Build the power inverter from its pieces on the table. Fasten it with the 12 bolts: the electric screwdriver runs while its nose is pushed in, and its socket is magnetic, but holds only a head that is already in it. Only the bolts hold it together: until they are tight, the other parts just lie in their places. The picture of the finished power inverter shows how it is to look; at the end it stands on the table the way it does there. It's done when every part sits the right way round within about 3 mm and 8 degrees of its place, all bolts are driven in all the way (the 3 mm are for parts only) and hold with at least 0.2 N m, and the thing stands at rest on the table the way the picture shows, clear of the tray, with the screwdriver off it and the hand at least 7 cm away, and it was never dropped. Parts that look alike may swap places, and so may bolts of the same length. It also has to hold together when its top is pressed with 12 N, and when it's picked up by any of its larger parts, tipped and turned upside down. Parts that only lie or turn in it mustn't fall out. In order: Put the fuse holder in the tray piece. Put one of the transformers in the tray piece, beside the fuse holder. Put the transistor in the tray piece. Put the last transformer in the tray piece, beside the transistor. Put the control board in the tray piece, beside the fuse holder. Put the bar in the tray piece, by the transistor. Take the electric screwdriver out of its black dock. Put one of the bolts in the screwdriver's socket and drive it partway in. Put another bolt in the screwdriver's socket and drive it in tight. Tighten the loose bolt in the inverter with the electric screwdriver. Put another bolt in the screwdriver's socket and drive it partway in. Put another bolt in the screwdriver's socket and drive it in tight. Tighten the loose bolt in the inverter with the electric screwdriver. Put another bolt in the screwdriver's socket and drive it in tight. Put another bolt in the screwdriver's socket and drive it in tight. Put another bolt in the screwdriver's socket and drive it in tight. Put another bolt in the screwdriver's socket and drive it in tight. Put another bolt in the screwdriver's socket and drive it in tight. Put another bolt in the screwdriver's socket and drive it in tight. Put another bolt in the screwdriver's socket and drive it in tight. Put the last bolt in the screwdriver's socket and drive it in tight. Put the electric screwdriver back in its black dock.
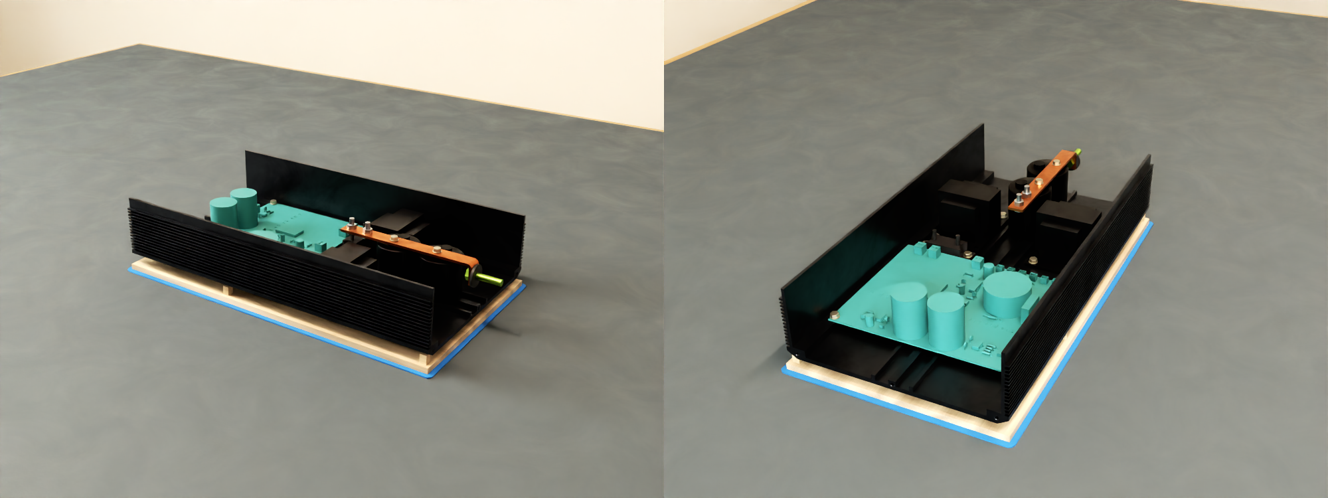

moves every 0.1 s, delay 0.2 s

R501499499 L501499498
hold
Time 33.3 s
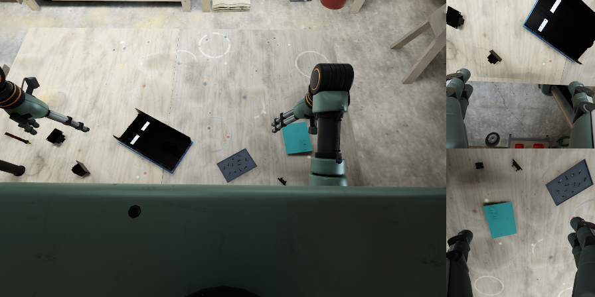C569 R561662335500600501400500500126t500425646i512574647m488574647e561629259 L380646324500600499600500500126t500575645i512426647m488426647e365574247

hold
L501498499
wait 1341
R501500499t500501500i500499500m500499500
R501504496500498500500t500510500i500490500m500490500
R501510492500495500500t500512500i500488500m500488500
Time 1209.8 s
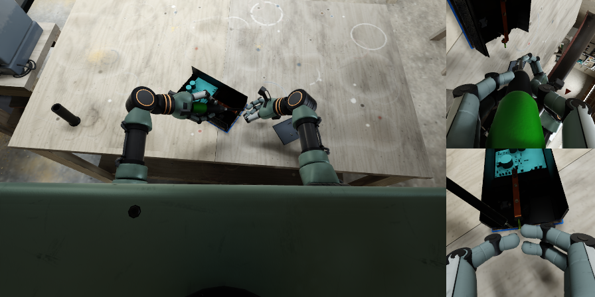C569 R524688364439573531557513581005t500488630i512511631m488511630e560627268 L489663353578557527538423552020t500519645i512484646m488481646e443630257

Rt500499500 L468472521497504518500
L463471526496504521500
L461475527495503523500
L460482525495503523500
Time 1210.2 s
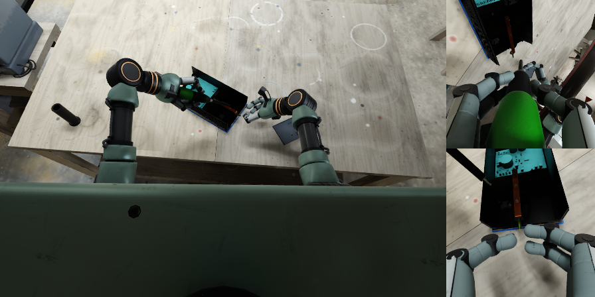C569 R525688364439573531557513581008t500487629i512512631m488512631e560627268 L475652361563575520558437552020t500519645i512484646m488481646e438626271

L460487524494502523500
L461490525494501523500
L462495526493500523500
L464502525493499523500
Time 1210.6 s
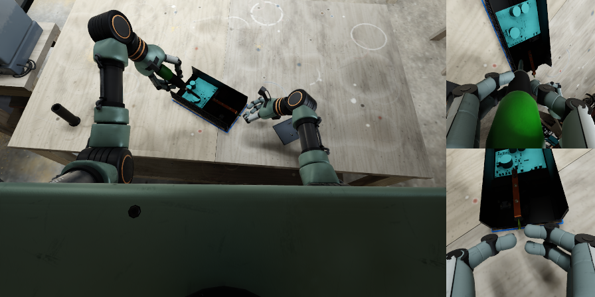C569 R525688364440573531557513581008t500486629i512512631m488512631e560627267 L456647372534593511576465555020t500519645i512484646m488481646e437617289

L467507524494498521500i500525488
L470510521495498518500
L478509514496499513500
L486506507498499508500m500526488
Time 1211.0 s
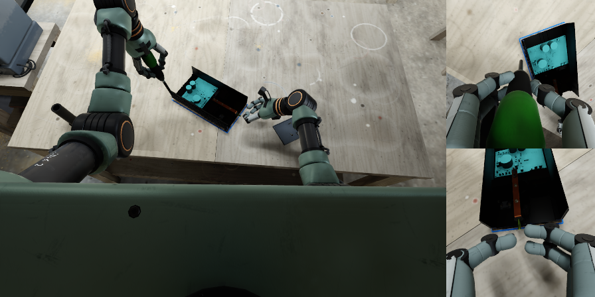C569 R524688363439573531557513581008t500486629i512512631m488512631e560627267 L440650382505600501581495558020t500519645i512484646m488481646e439605302

L494502502500500504500
L499499499500500502500
L501498499
hold
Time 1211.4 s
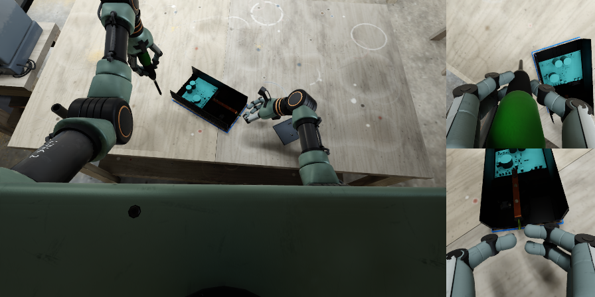C569 R525688363439573531557513581008t500486629i512512631m488512631e560627267 L436652384497600499581503559020t500519645i512484646m488481646e440602305

hold
hold
B500499500
B500493500
B500481500
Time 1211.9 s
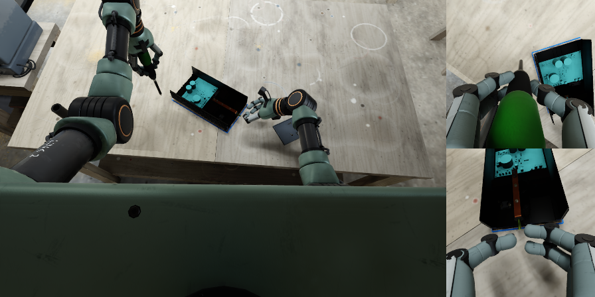C569 R525688363439573531557513581008t500486629i512512631m488512631e560627267 L437652385497600499581503559020t500519645i512484646m488481646e440602305

L503497498 B500468500
B500457500
B500448500
B500441500
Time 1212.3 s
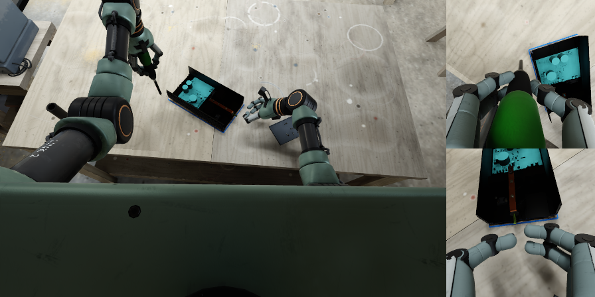C569 R526688363440574531557513581008t500486629i512512631m488512631e565627267 L438653384498600499581502559020t500519645i512484646m488481646e445602305

B500436500
B500436499
B500438499
B500442500
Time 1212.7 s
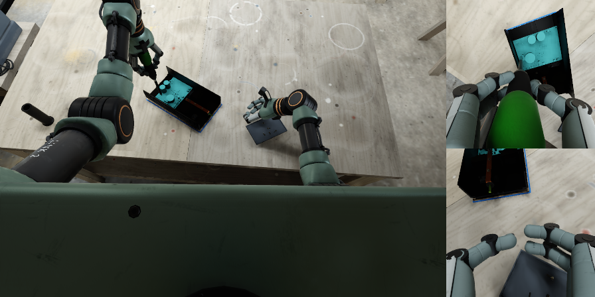C569 R525688363440573531557513581008t500486629i512512631m488512631e563627267 L437652384497600499581503559020t500519645i512484646m488481646e443602305

B500447500
B500455500
B500466500
B500478500
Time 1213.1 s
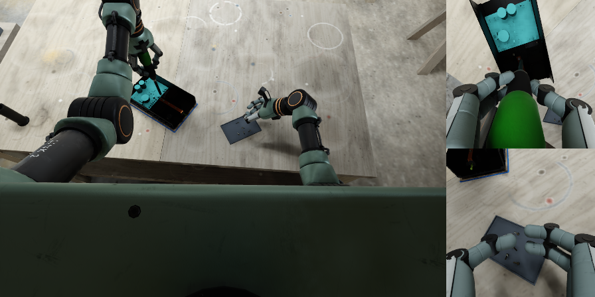C569 R524688363439573531557513581008t500486629i512512631m488512631e561627267 L436652384497600499581503559020t500519645i512484646m488481646e441602305

B500490500
hold
hold
hold
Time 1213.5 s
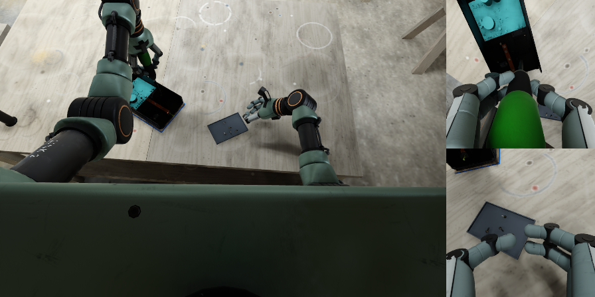C569 R523688363439573531557513581008t500486629i512512631m488512631e558627267 L436652384497600499581503559020t500519645i512484646m488481646e438602305

hold
hold
hold
hold
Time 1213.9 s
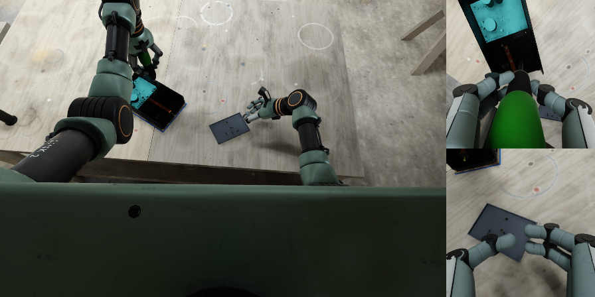C569 R525688363440573531557513581008t500486629i512512631m488512631e560627267 L437652384497600499581503559020t500519645i512484646m488481646e440602305

hold
hold
hold
hold
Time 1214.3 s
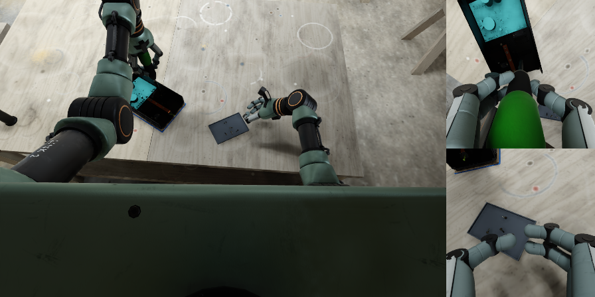C569 R525688363439573531557513581008t500486629i512512631m488512631e560627267 L437652384497600499581503559020t500519645i512484646m488481646e440602305

hold
hold
hold
hold
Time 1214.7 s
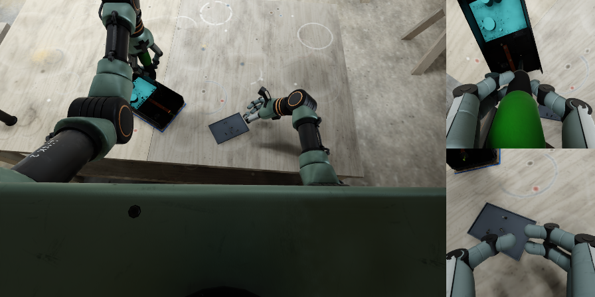C569 R524688363439573531557513581008t500486629i512512631m488512631e560627267 L436652384497600499581503559020t500519645i512484646m488481646e440602305

hold
hold
hold
hold
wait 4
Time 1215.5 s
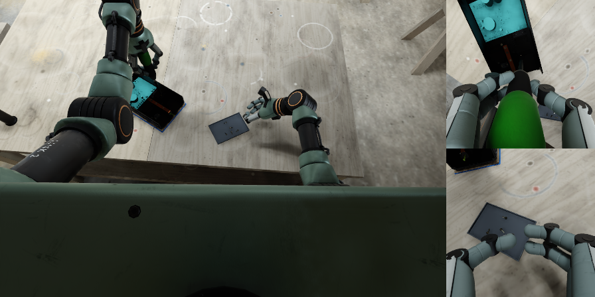C569 R525688363439573531557513581008t500486629i512512631m488512631e560627267 L437652384497600499581503559020t500519645i512484646m488481646e440602305

hold
hold
hold
hold
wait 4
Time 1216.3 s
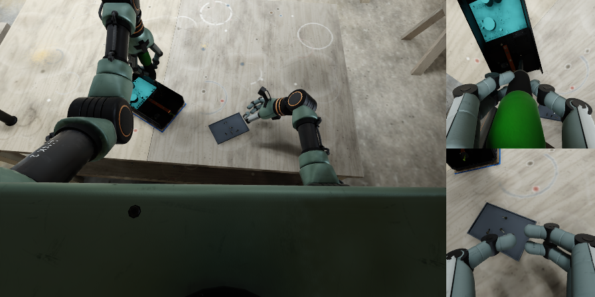C569 R525688363439573531557513581008t500486629i512512631m488512631e560627267 L437652384497600499581503559020t500519645i512484646m488481646e440602305

hold
hold
hold
hold
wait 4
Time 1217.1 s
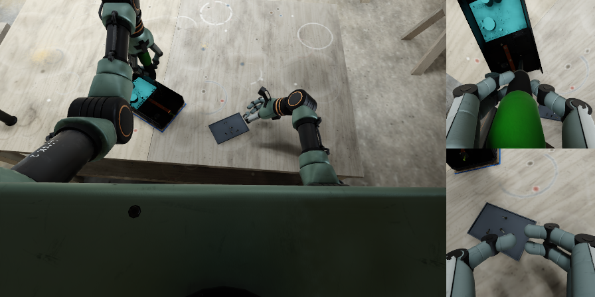C569 R525688363439573531557513581008t500486629i512512631m488512631e560627267 L437652384497600499581503559020t500519645i512484646m488481646e440602305

hold
Lt500468483
hold
hold
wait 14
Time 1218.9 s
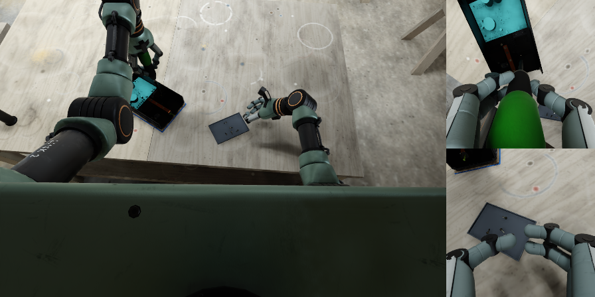C569 R525688363439573531557513581008t500486629i512512631m488512631e560627267 L437652384497600499581503559020t500519645i512484646m488481646e440602305

hold
hold
hold
hold
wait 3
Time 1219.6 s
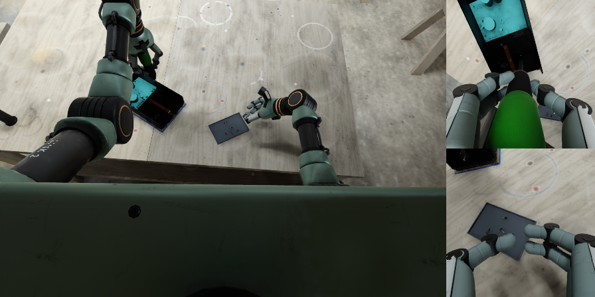C569 R525688363439573531557513581008t500486629i512512631m488512631e560627267 L437652384497600499581503559020t500519645i512484646m488481646e440602305

hold
hold
hold
hold
hold
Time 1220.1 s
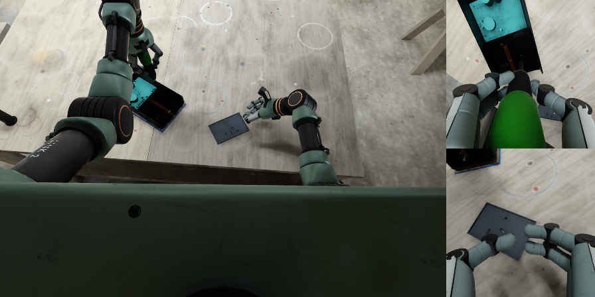C569 R525688363439573531557513581008t500486629i512512631m488512631e560627267 L437652384497600499581503559020t500519645i512484646m488481646e440602305

hold
hold
hold
hold
hold
